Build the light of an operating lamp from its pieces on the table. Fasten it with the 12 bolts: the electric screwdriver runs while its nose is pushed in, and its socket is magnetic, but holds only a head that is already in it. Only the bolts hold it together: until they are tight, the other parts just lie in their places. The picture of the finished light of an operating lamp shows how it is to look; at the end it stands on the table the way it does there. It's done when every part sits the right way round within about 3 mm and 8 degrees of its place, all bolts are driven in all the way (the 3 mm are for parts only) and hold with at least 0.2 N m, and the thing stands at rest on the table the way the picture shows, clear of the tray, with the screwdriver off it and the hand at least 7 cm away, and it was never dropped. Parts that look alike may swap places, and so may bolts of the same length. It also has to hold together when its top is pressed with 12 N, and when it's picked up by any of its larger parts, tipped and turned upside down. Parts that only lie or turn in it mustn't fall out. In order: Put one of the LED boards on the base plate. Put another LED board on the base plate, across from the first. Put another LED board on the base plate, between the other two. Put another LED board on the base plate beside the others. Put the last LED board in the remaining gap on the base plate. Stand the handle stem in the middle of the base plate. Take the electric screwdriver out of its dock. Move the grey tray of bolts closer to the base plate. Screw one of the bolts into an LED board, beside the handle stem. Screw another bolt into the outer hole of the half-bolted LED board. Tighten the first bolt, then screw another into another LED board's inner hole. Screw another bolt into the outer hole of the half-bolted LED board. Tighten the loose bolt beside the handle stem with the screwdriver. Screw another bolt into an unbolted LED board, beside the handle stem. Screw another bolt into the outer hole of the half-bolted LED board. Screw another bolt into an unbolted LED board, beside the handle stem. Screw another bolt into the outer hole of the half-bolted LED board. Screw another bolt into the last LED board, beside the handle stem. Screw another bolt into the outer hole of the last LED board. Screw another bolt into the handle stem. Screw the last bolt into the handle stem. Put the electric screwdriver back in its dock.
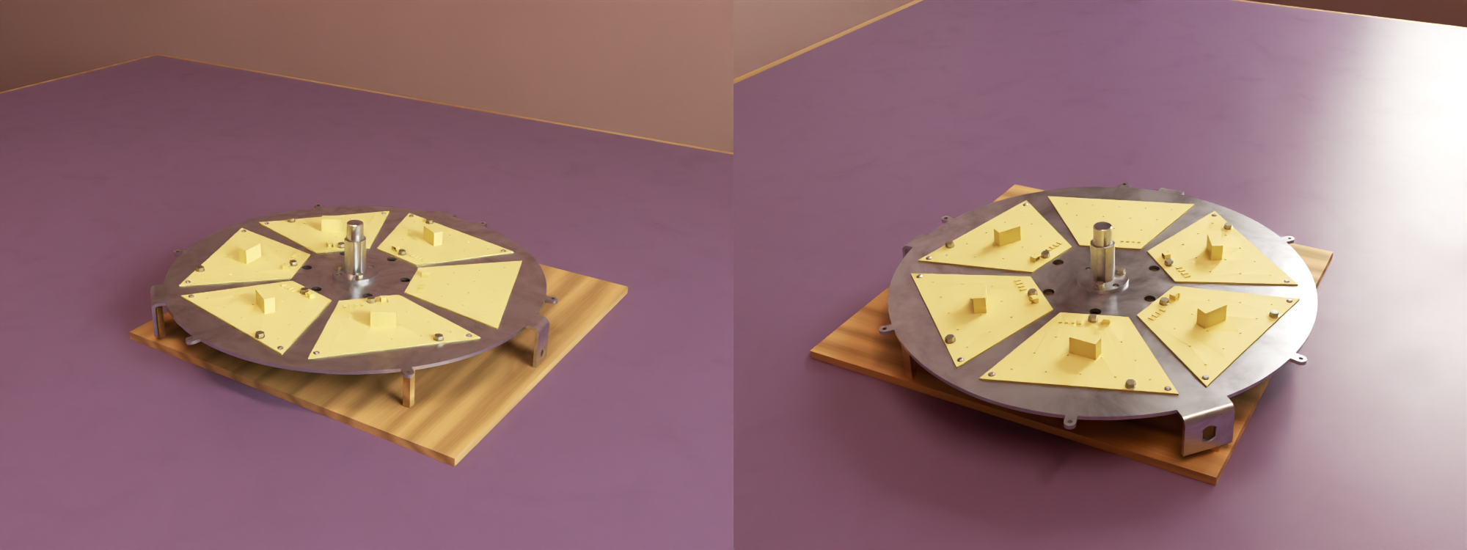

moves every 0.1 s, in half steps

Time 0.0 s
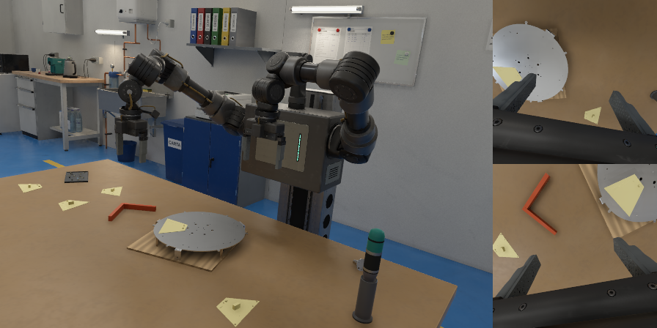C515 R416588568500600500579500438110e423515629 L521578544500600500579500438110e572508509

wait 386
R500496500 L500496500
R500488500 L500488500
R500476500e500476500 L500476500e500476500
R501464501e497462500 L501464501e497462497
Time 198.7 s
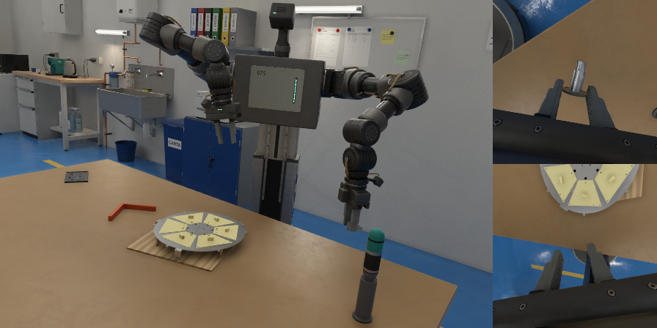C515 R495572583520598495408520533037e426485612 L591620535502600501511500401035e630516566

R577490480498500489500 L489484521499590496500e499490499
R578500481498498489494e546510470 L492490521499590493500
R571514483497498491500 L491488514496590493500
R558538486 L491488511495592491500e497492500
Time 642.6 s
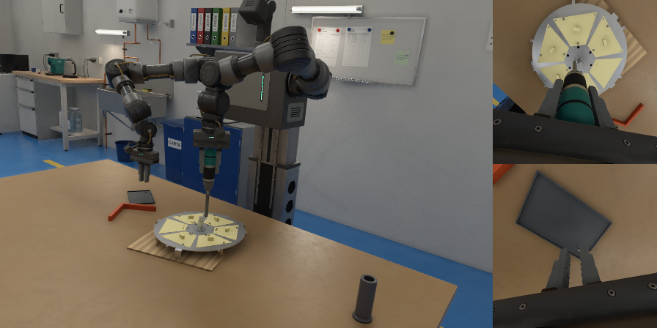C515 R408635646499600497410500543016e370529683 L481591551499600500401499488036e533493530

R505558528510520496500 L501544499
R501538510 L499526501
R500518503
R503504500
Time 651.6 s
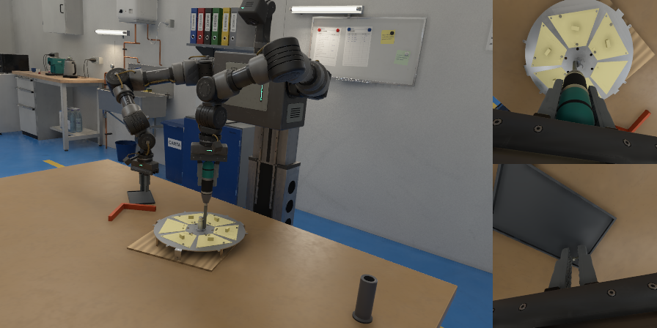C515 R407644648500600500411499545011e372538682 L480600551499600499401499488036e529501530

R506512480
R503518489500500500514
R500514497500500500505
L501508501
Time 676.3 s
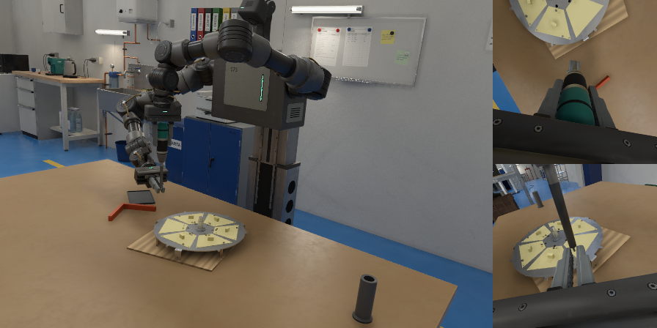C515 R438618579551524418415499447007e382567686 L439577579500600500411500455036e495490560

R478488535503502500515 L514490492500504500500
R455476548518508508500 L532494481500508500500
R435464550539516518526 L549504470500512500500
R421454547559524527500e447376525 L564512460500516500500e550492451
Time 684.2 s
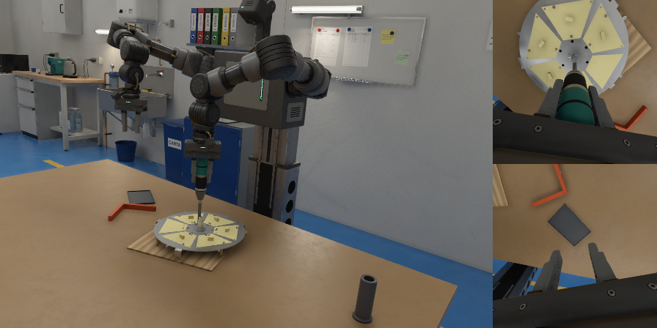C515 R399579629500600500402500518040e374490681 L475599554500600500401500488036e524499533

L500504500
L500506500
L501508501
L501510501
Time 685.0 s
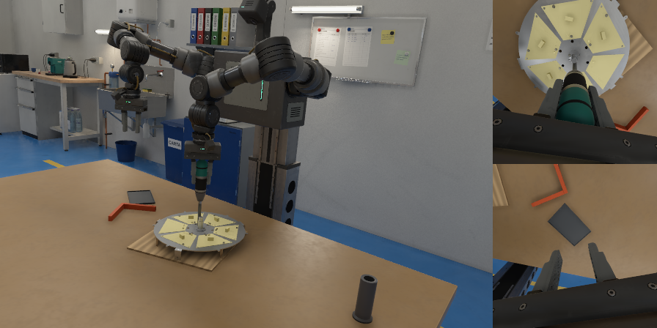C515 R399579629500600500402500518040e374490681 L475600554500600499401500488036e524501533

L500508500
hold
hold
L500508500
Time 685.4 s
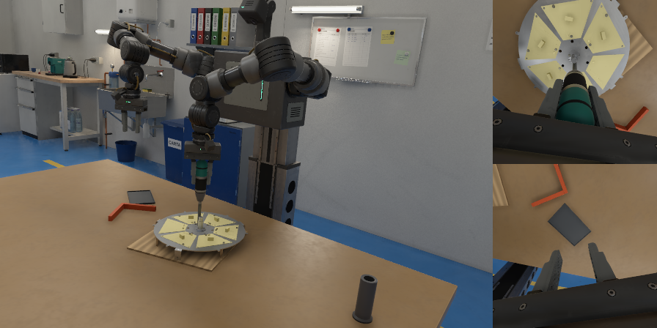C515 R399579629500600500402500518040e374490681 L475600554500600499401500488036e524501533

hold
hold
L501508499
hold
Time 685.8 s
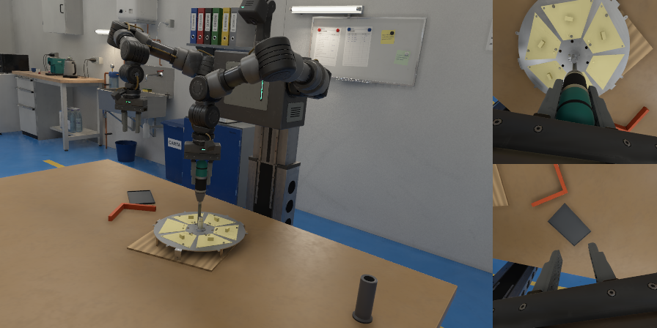C515 R399579629500600500402500518040e374490681 L475600554500600499401500488036e524501533

hold
L500508500
hold
L500508500
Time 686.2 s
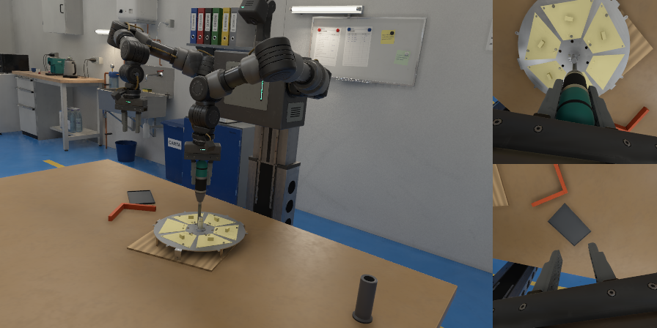C515 R399579629500600500402500518040e374490681 L475601554500600499401500488036e524501533

hold
hold
L501508499
hold
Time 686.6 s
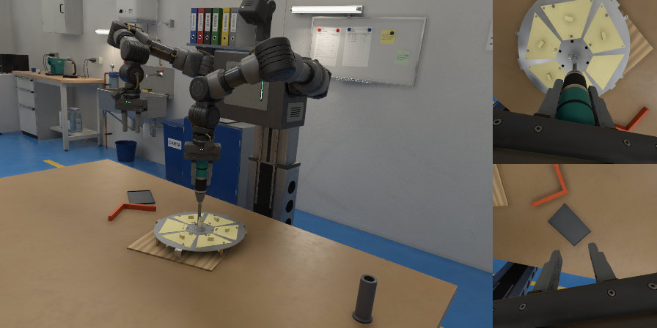C515 R399579629500600500402500518040e374490681 L475601554500600499401500488036e524501533

hold
L500508500
hold
hold
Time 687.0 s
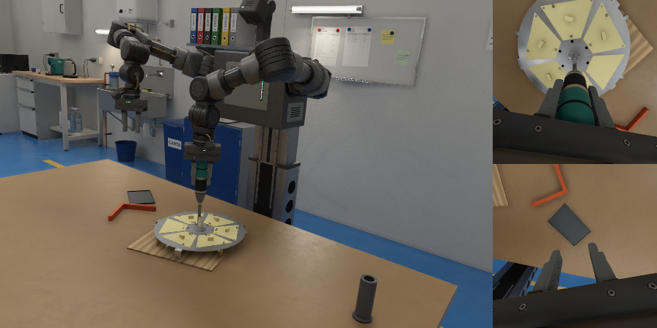C515 R399579629500600500402500518040e374490681 L475601554500600499401500488036e524501533

hold
L500508500
hold
hold
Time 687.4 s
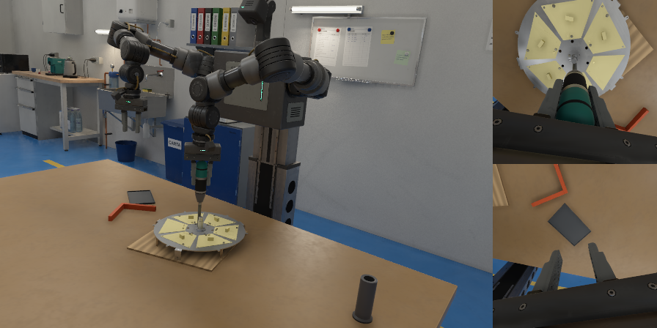C515 R399578629500600500402500518040e374490681 L475601554500600499401500487036e524501533

hold
hold
hold
hold
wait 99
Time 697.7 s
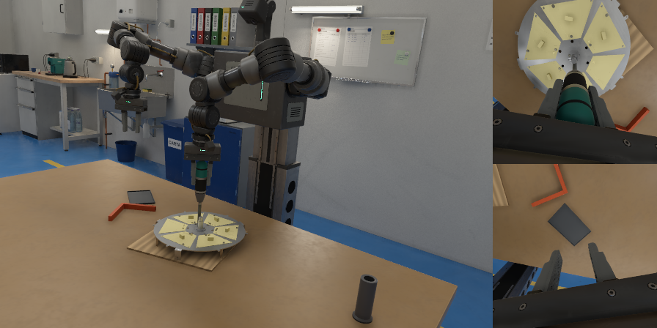C515 R399578629500600500402500518040e374490681 L475601554500600499401500488036e523501533

hold
hold
hold
hold
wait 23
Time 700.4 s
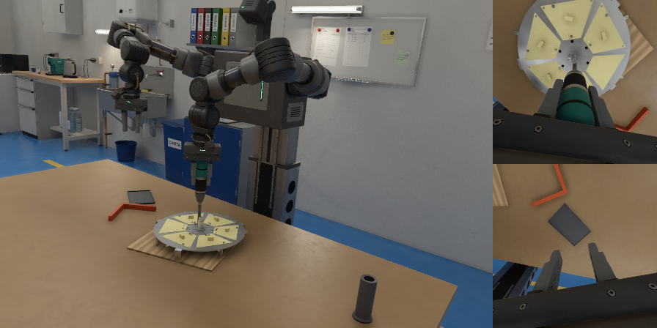C515 R399578629500600500402500518040e374490681 L475601554500600499401500488036e523501533

hold
hold
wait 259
L500502500
L500490500
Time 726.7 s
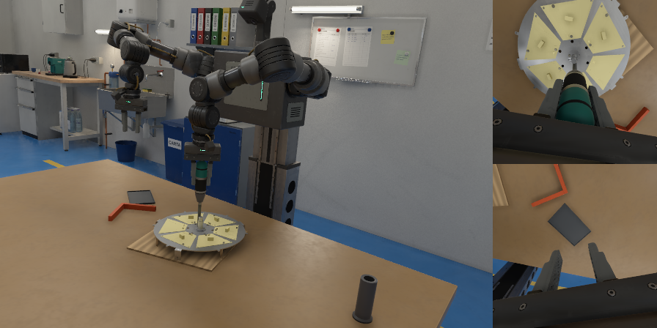C515 R399579629500600500402500518040e374490681 L475601554500600499401500488036e523501533

L501476499
L501460499
L503436497
L506416495
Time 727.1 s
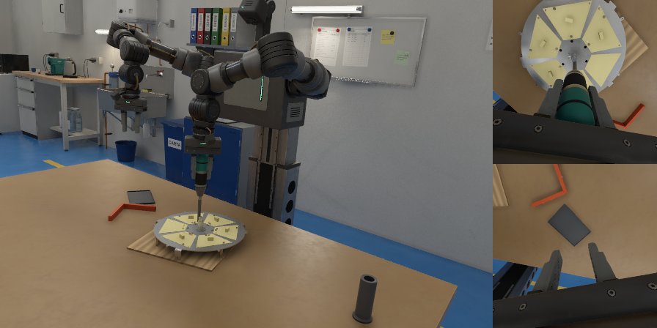C515 R399579629500600500402500518040e374490681 L475594554500600500401500488036e526496533

L513412479e532436505
L523424457
L530462442
L535512435500502500500
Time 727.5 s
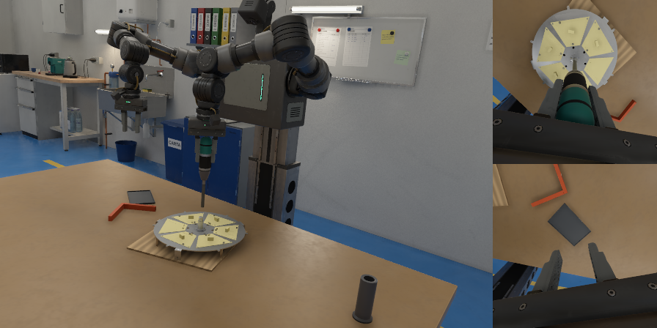C515 R399579629500600500402500518040e374490681 L478580547499600499401499488036e534487532

L529554446
L517576468
L505574487e490548490
L500558500
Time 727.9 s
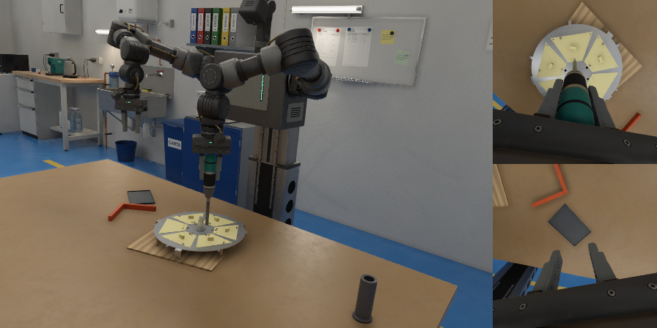C515 R399579629500600500402500518040e374490681 L483593539500600500401500489036e536496528

L500534503
hold
hold
hold
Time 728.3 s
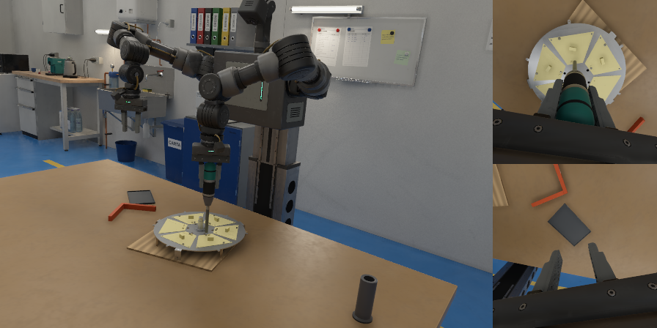C515 R399579629500600500402500518040e374490681 L483598539500600499401499489036e535499528

L500498500
hold
hold
hold
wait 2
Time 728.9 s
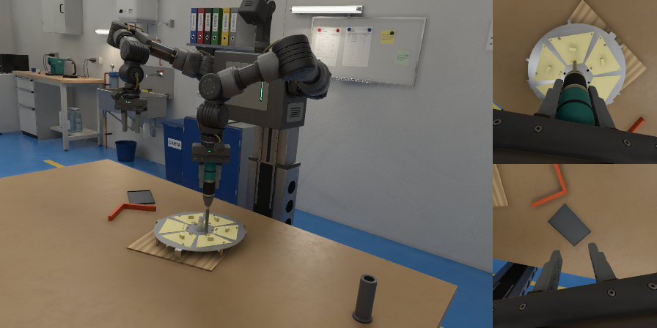C515 R399579629500600500402500518040e374490681 L482598539500600499401499489036e535499528

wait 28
L500504503
L498508504
L500508503
hold
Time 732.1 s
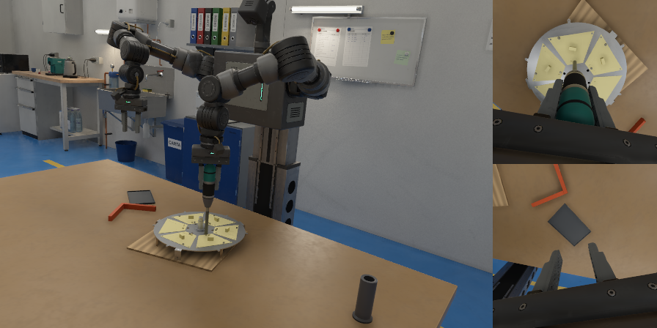C515 R399579629500600500402500518040e374490681 L482599540500600499401500489036e535500528

L501500501
L500500503
hold
L499498501
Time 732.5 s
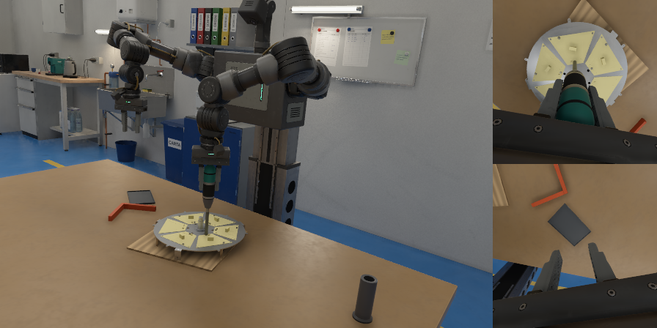C515 R399579629500600500402500518040e374490681 L482600540500600499401499489036e535500528

L499498499
hold
L503498500
hold
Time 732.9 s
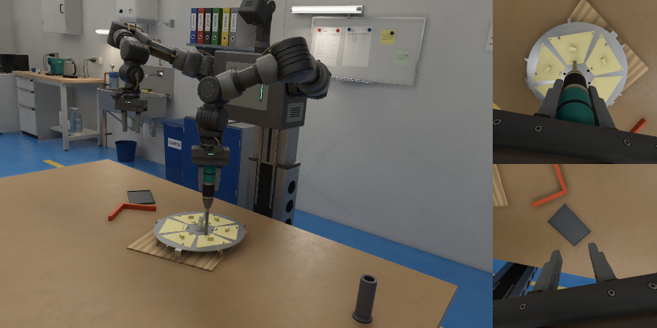C515 R399579629500600500402500518040e374490681 L482600540500600499401500489036e535500528

L501500501
L500500503
L497500503
L497500500
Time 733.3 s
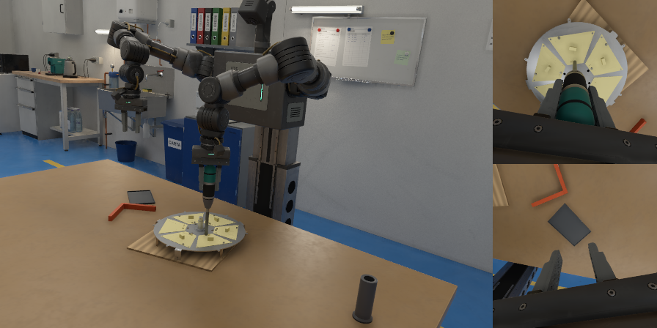C515 R399579629500600500402500518040e374490681 L482600540500600499401499489036e535500528

L499502499
hold
L503506500
L501508501
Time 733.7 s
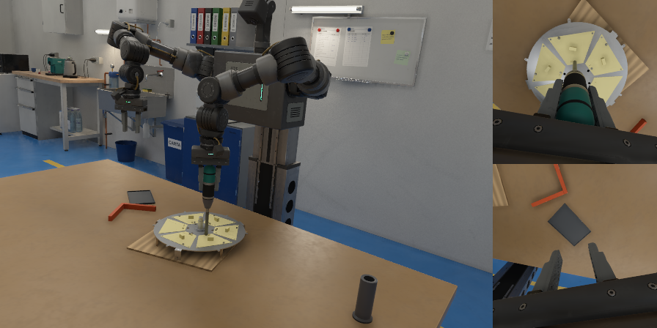C515 R399579629500600500402500518040e374490681 L482600540500600499401500489036e534501528

L500510500
L500510500
L500508500
L500508500
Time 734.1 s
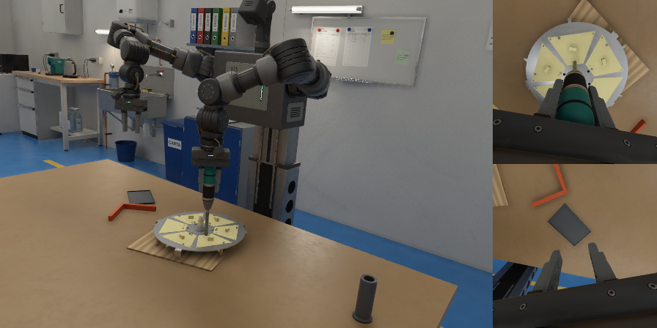C515 R399579629500600500402500518040e374490681 L482601540500600499401500488036e535501528

hold
hold
L500508500
hold
hold
hold
L500508500
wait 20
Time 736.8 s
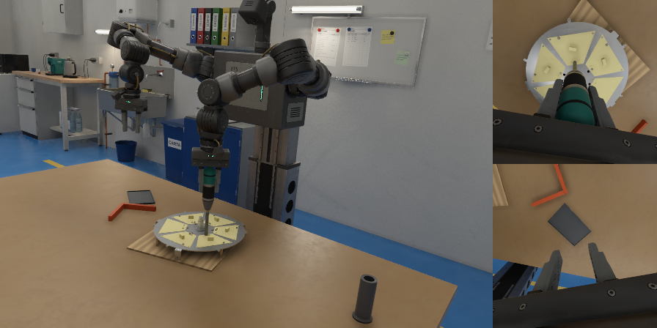C515 R399578629500600500402500518040e374490681 L482601540500600499401500489036e534502528

hold
hold
hold
hold
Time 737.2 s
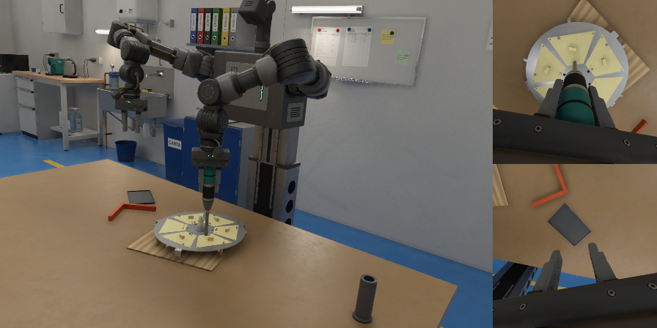C515 R399578629500600500402500518040e374490681 L482601540500600499401500489036e534502528

hold
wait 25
L500500500
L500488500
L500468500
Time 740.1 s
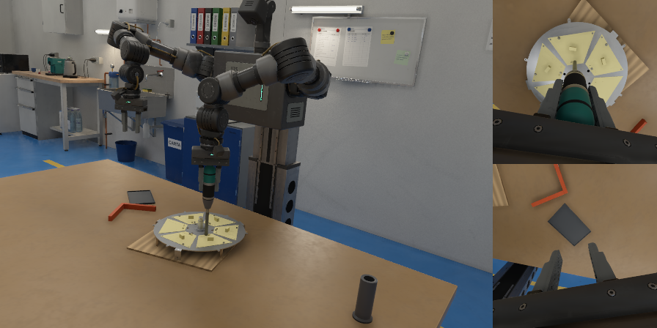C515 R399579629500600500402500518040e374490681 L482600540500600499401500489036e534501528

L500448500
L513430491e527448505
L538428476500502500500
L564444457500506500500
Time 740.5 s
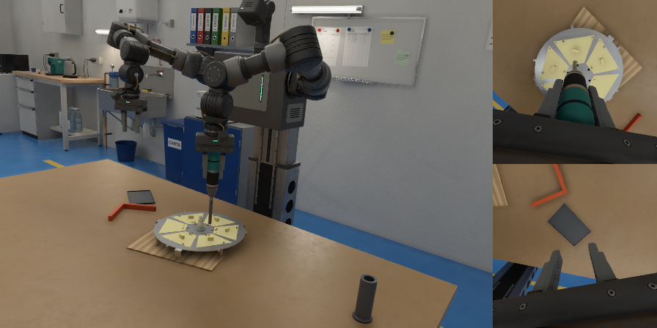C515 R399579629500600500402500518040e375490681 L486588537499600499401499490036e540493528

L580464442500508500500
L590482432500508500500
L591488431500508500500e591492489
L590488432500508500500
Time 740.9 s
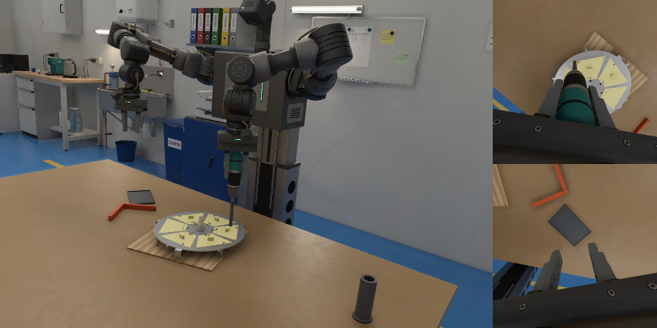C515 R399578629500600500402500518040e374490681 L503584524499600499400499495036e558490526

L587488435500508500500
L587488435500508500500
L591488434499508499500e576498505
L591490434499508499500
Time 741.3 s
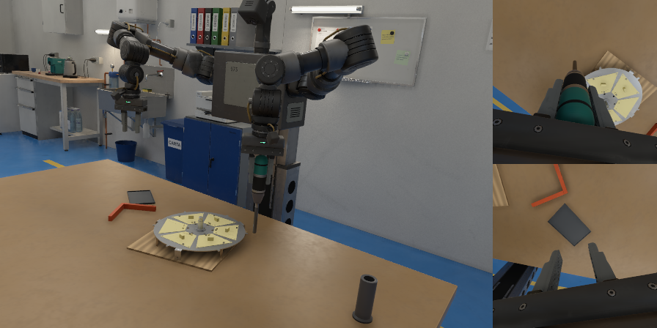C515 R399579629500600500402500518040e374490681 L521582511499600499400499501036e575490525

L591490434500508500500
L590488435500508500500
L588486434499508499500e553500513
L587486435499510499500
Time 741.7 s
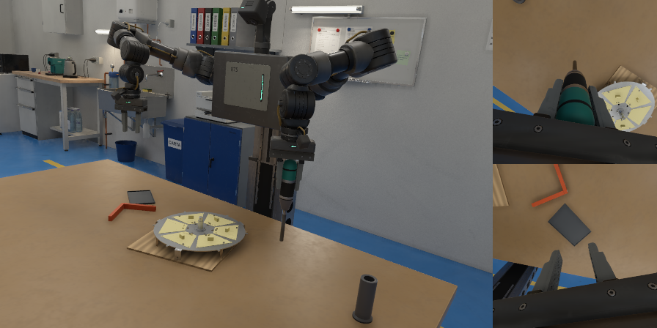C515 R399579629500600500402500518040e374490681 L539581498499600499400500507036e588491527

L587486435499508499500
L588486434500508500500
L591486434500508500500e532514505
L591486434500508500500
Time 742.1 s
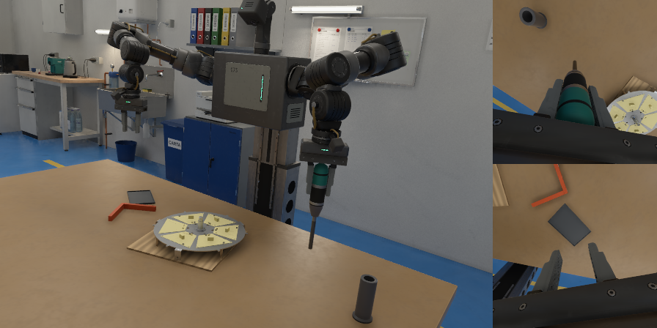C515 R399579629500600500402500518040e375490681 L556578485499600500401499513036e595492529

L591486434499508499500
L591488434499508499500
L588486434499510499500
L586486436499510499500
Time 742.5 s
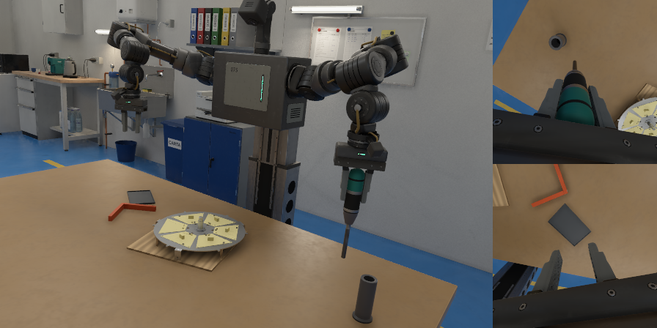C515 R399579629500600500402500518040e375490681 L574576472499600500402499519036e596494529

L583486436499508499500
L567496448499506499500
L542508466
L519512485499502499500
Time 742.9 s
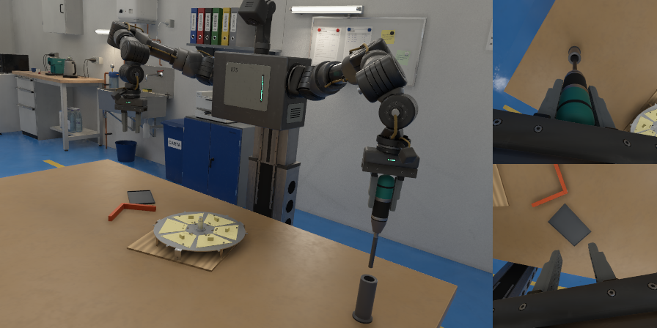C515 R399579629500600500402500518040e375490681 L586577463500600500402500522036e588498526

hold
hold
L499496501
hold
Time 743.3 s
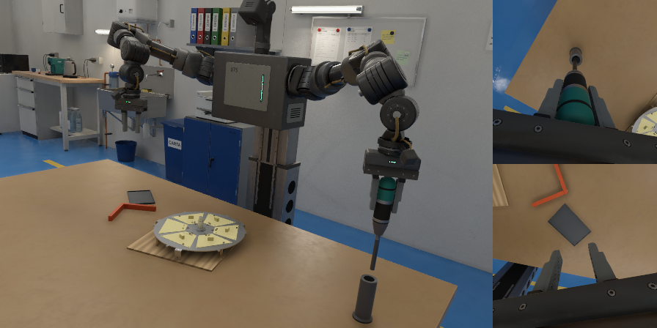C515 R399578629500600500402500518040e375490681 L586577463500600499403500522036e588499525

hold
hold
hold
hold
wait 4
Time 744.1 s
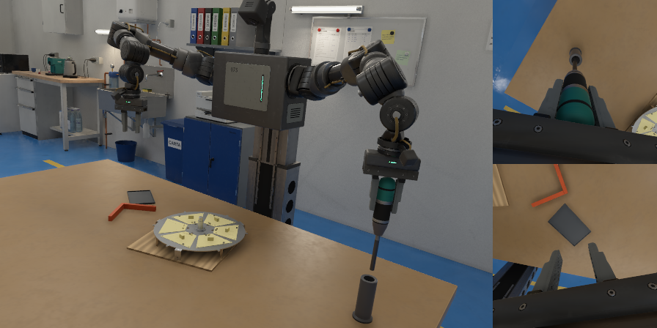C515 R399579629500600500402500518040e375490681 L586578462500600499403500522036e587499525

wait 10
L500500503
L499516501
L497532503499502501500e511526498
L499546501
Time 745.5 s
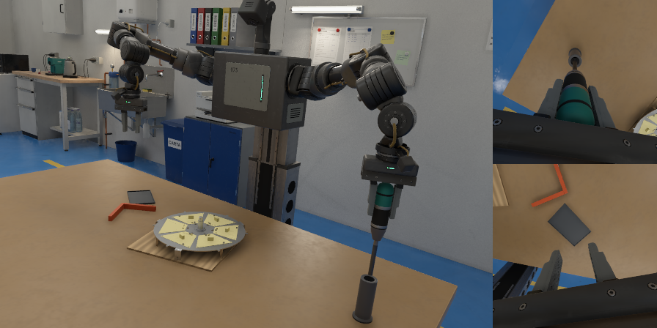C515 R399579629500600500402500518040e375490681 L586582463500600499403500523036e588501525

L500550500
L499552501
L497552503
L499552501
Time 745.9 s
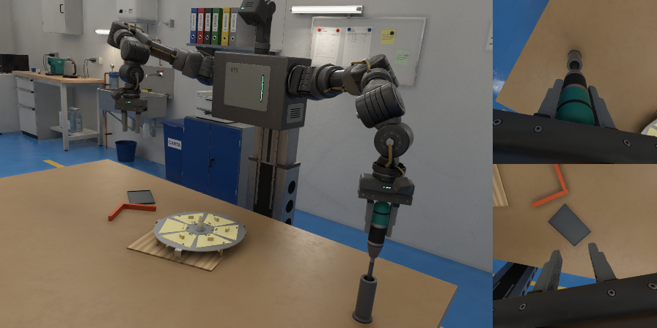C515 R399579629500600500402500518040e375490681 L585593463499600499403500523036e590508524

L501548501
L501538501e497534497
L501530501
L501520501
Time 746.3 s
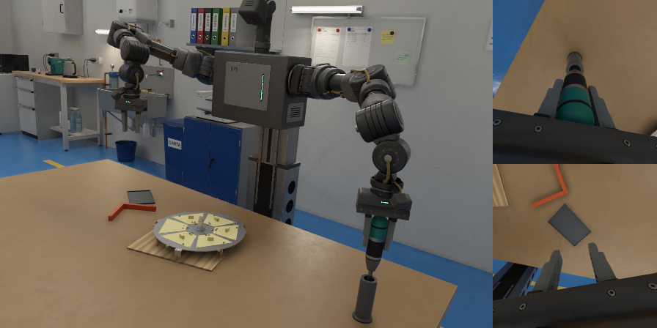C515 R399578629500600500402500518040e374490681 L586600462499600499403500523036e589514524

L500516503
L497510500
L499512501
L499512501
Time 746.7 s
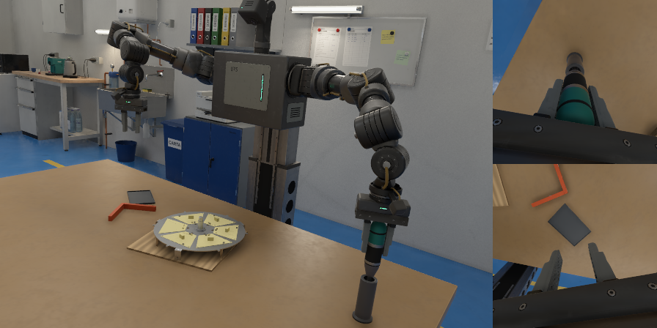C515 R399579629500600500402500518040e374490681 L586604463499600499403500523036e589516523

L499512501
L499512501
L499512501
L501512501
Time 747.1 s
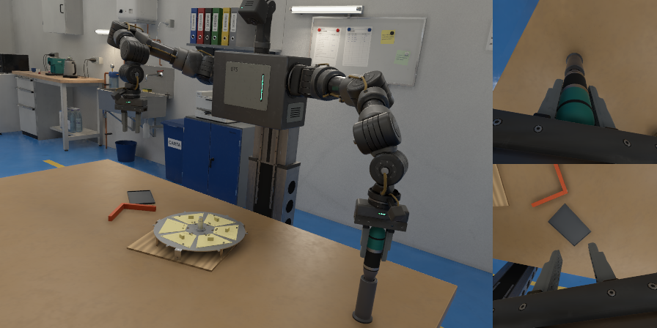C515 R399579629500600500402500518040e374490681 L585607463499600499403500523036e588518523

L501508501
L501504501
hold
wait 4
L499500501500500500524
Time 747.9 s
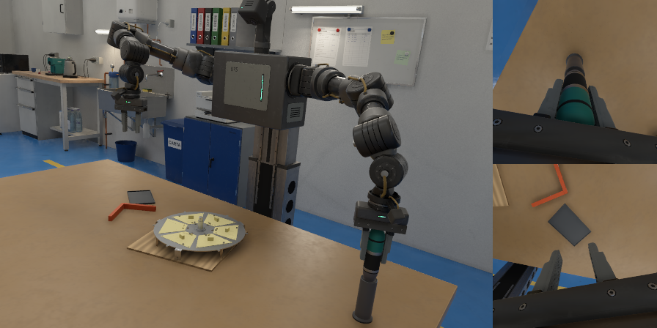C515 R399579629500600500402500518040e374490681 L585609463499600499403499523036e588519523

hold
hold
hold
hold
